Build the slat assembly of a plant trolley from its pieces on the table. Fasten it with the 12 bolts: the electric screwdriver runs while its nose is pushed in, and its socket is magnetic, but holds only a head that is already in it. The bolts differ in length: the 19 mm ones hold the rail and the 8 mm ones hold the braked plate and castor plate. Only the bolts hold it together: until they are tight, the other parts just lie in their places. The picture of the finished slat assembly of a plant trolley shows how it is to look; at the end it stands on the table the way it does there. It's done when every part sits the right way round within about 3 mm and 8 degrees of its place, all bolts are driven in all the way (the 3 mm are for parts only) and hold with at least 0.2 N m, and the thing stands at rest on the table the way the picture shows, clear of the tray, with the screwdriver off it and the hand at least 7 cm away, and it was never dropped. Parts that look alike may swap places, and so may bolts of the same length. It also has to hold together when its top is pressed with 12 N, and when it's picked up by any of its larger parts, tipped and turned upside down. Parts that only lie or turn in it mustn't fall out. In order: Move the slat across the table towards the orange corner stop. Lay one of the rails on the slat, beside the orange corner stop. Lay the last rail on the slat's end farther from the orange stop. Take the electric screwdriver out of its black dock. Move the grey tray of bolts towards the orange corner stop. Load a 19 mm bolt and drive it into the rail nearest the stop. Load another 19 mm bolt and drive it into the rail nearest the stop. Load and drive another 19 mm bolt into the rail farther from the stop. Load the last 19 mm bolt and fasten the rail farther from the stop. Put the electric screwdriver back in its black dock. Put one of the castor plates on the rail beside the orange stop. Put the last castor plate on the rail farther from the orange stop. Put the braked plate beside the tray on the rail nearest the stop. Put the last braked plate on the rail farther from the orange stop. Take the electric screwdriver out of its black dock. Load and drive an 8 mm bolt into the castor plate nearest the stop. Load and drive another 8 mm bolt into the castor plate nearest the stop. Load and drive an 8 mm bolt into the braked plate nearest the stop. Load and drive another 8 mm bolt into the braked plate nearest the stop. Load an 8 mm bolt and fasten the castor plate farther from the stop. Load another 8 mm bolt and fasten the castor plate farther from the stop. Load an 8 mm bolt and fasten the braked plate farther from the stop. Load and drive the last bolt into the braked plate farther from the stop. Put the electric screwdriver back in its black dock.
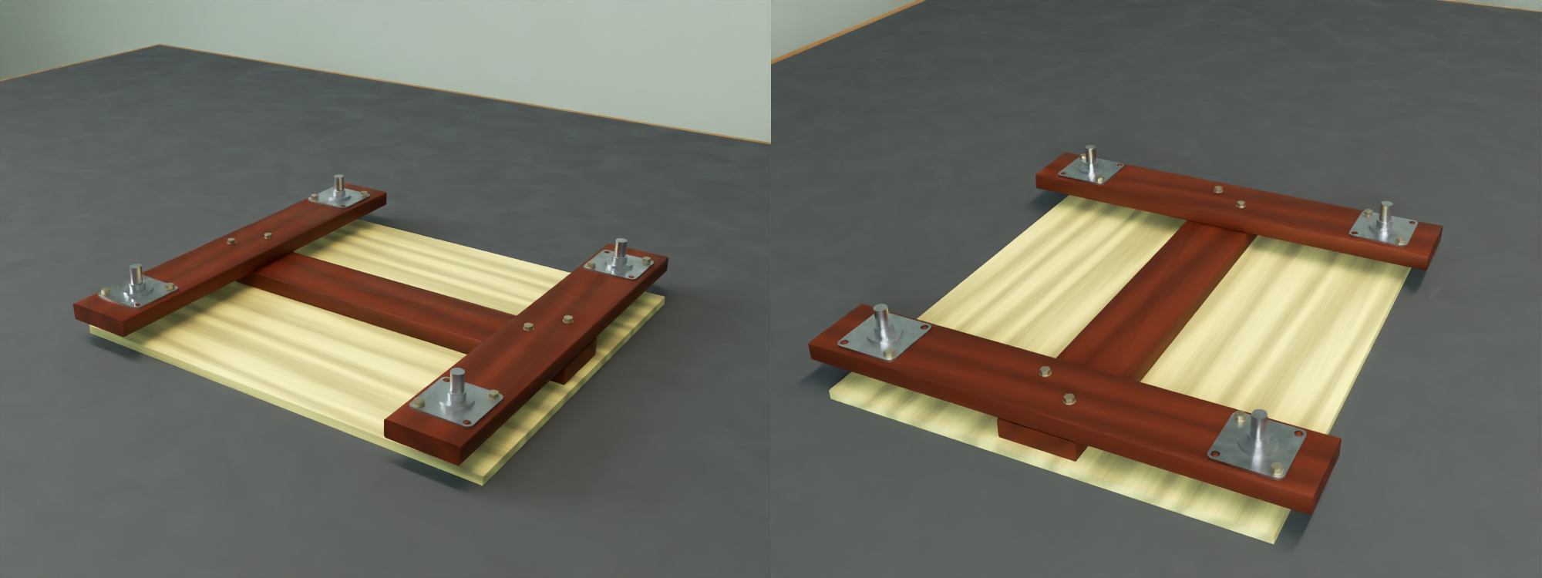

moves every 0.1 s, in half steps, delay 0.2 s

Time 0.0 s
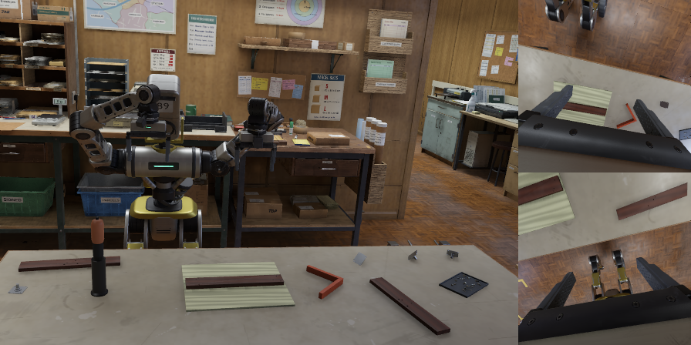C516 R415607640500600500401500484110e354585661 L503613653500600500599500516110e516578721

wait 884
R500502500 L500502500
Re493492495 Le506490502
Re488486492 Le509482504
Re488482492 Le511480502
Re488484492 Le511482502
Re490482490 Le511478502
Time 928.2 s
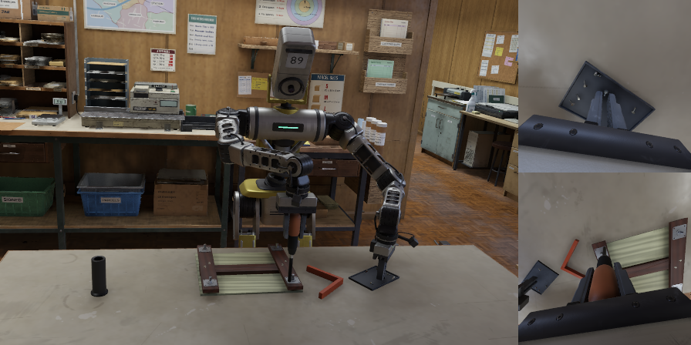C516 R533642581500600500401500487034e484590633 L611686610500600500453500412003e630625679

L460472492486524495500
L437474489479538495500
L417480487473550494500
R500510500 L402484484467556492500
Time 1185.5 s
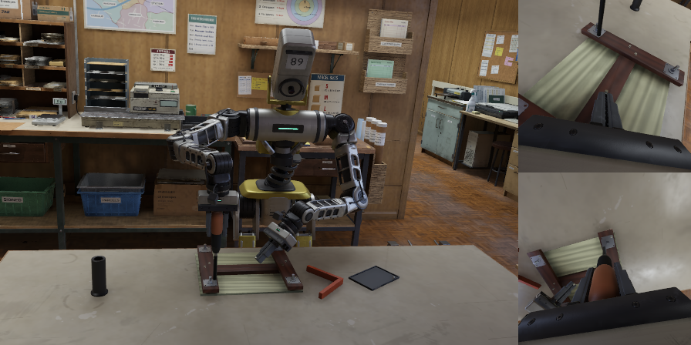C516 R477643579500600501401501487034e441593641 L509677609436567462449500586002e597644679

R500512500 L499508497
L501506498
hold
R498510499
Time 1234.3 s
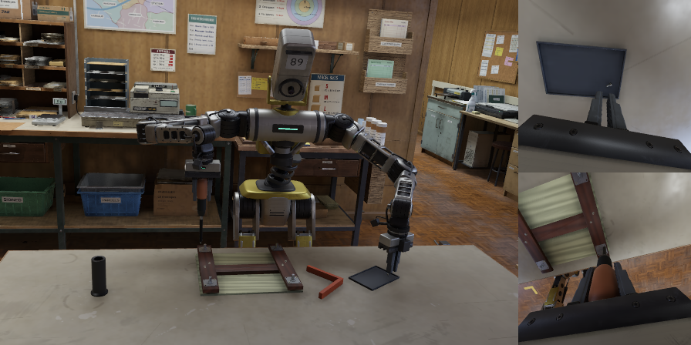C516 R461633626501600501401501487034e408590675 L620680611500600500585500553010e639615680

hold
L500500500500502500500
L499500502500510500500
L499500502500522500500
L498500503500542500500
L498500503500560500500
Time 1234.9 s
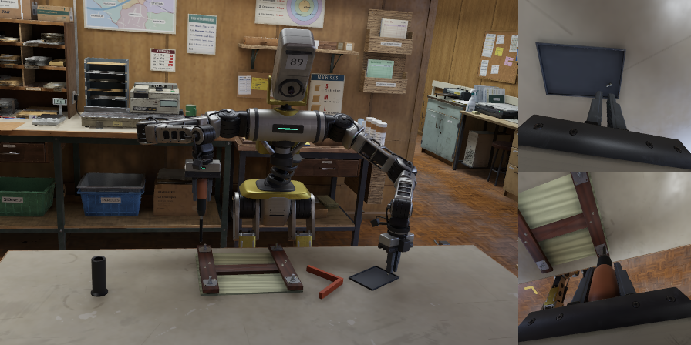C516 R461633626501600501401501487034e408590674 L620680611500600500587500550010e639615680

L497500505500568500500
L497500505500568500500
L497500505500552500500
L498498503500532500500
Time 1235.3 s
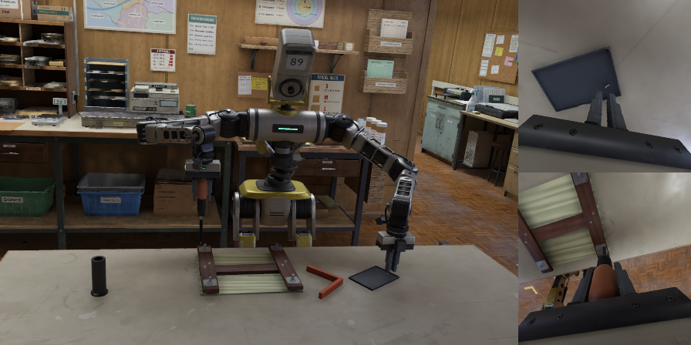C516 R461633626501600501401501487034e408590674 L619680611500600500599500513010e640613680

L499500502500516500500
L500500500
hold
hold
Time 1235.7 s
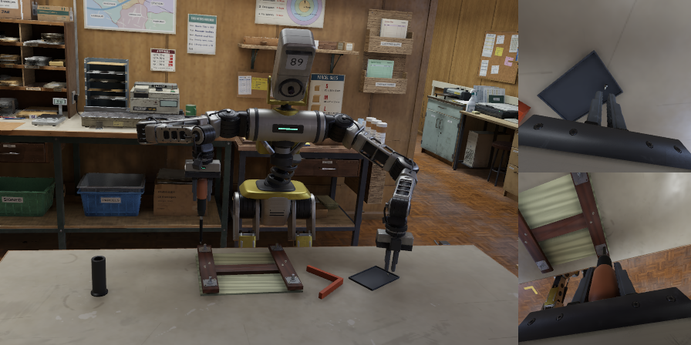C516 R461633626501600501401501487034e408590674 L619680612500600500599500485010e641613680

hold
hold
hold
hold
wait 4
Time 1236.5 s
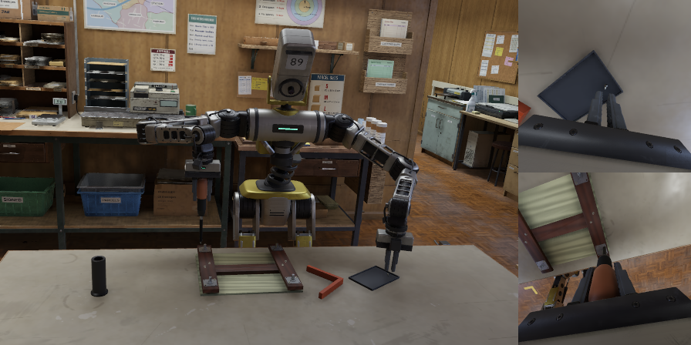C516 R461633626501600501401501487034e408590675 L619680612500600500599500485010e641613680

hold
hold
hold
hold
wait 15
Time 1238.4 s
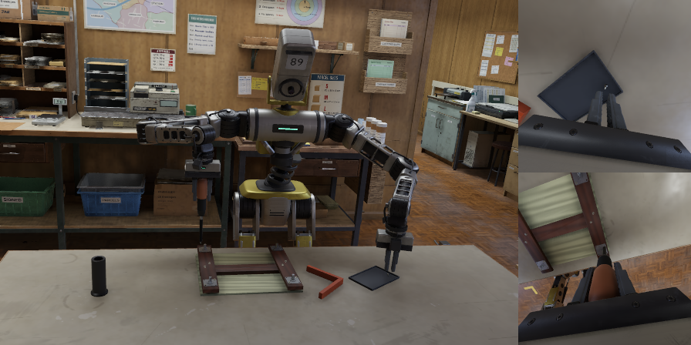C516 R461633626501600501401501487034e408590674 L619680612500600500599500485010e641613680

hold
hold
hold
hold
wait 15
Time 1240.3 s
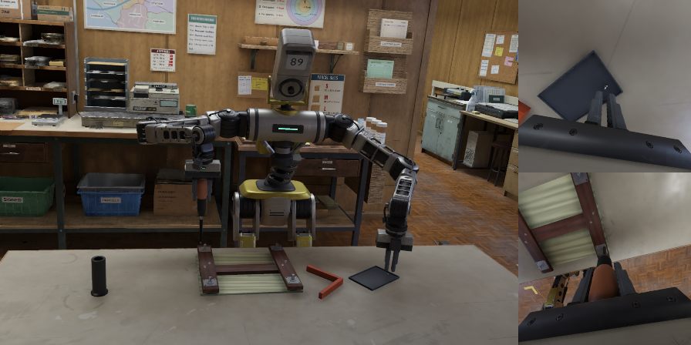C516 R461633626501600501401501487034e408590674 L619680612500600500599500485010e641613680

hold
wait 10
R502504501 L502506501
R503510499 L502516501
R503520499 L500524500
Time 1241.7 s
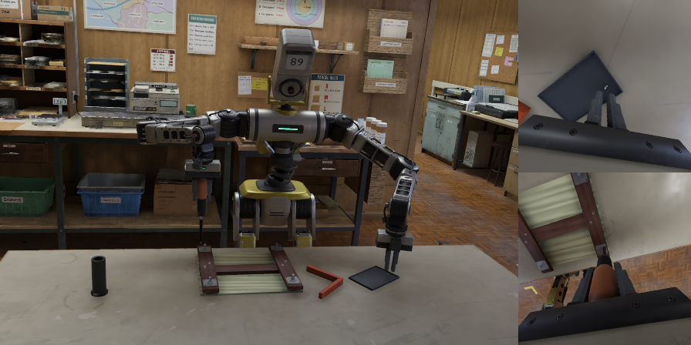C516 R461634626501600501401501487034e408590674 L619680612500600500599500485010e641613680

R500524500 L498526499500498500500
R500524500 L500522500
R500518500 L500518500
R502514501 L500512500
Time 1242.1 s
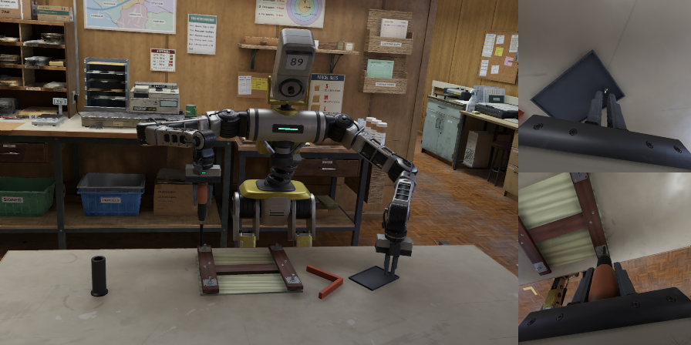C516 R461638626501600501401501487034e408591675 L619685612500600500599500486010e640614680

R502510501 L500506500
L500506500
R501506498
hold
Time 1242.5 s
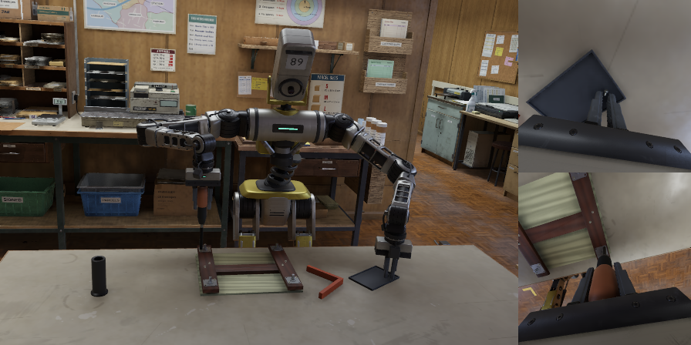C516 R462641626501600500401501487034e408591675 L619686612500600500599500486010e639615680

hold
R500504500
hold
hold
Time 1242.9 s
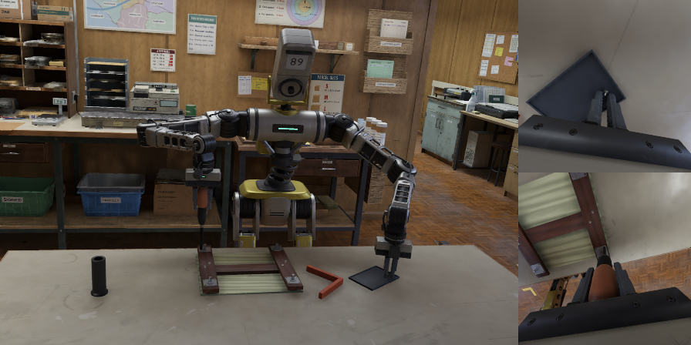C516 R462641626501600501401501487034e408592675 L619686612500600500599500486010e639615679

hold
hold
R500498500
R500494500
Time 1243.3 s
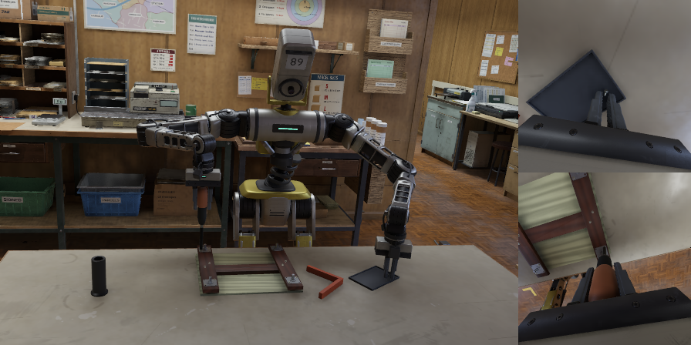C516 R462641626501600501401501487034e408592675 L619686612500600500599500486010e639615679

R500498500
R501502498
R501504498
R500506500
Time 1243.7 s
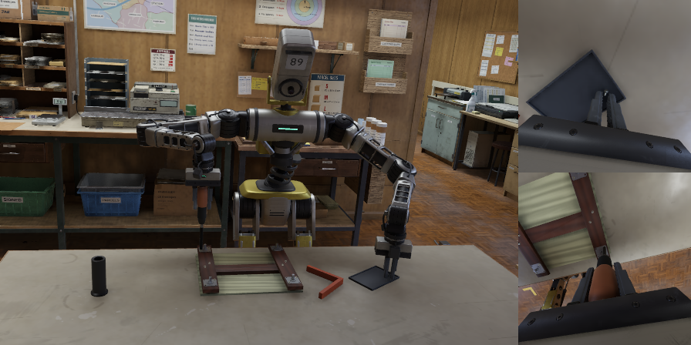C516 R462641626501600501401501487034e408591675 L619686612500600500599500486010e639615679

hold
hold
hold
hold
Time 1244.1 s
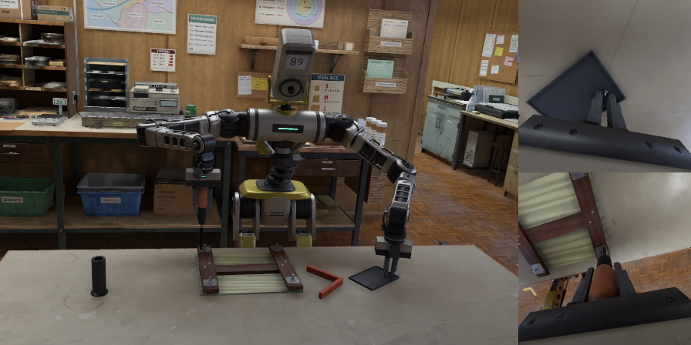C516 R462641627501600501401501487034e408591675 L619686612500600500599500486010e639615679

hold
hold
hold
R499500497
